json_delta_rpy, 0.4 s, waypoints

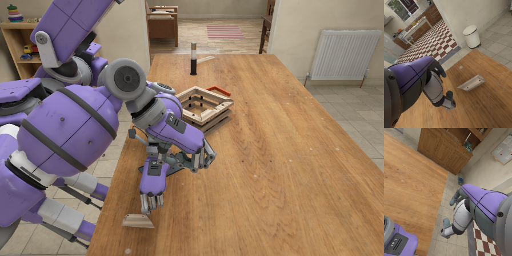R 471 -320 272, 0 0 -100, 99 -17 0, 26, tips 16 18 106, 16 75 107, 6 44 74, -10 40 66. L 378 -254 82, 0 0 -100, 11 99 0, 26, tips 16 -18 107, 16 -76 107, 6 -43 75, -10 -40 66. Base. Camera 476 -713 638, 2 83 -56, 100 -2 1

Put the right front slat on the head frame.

{"right": {"position": {"x": 0.1, "y": 0.0, "z": 0.0}, "thumb": {"thumb_x": -0.9, "thumb_y": 0.2, "thumb_z": 0.0}, "index": {"index_x": -0.3, "index_y": -0.2, "index_z": 0.0}, "middle": {"middle_x": 0.0, "middle_y": 0.5, "middle_z": -0.2}, "ring": {"ring_x": -0.1, "ring_y": 0.5, "ring_z": -0.3}}, "left": {"position": {"x": -49.7, "y": -1.3, "z": -71.2}, "rotation": {"roll": 2.2, "pitch": 10.1, "yaw": 1.6}, "index": {"index_x": -0.3, "index_y": -0.3, "index_z": 0.1}, "middle": {"middle_x": 0.0, "middle_y": 0.1, "middle_z": -0.4}, "ring": {"ring_x": 0.0, "ring_y": 0.0, "ring_z": 0.1}}, "base": {"forward": -0.1, "left": 0.1, "turn_left": 0.0}}
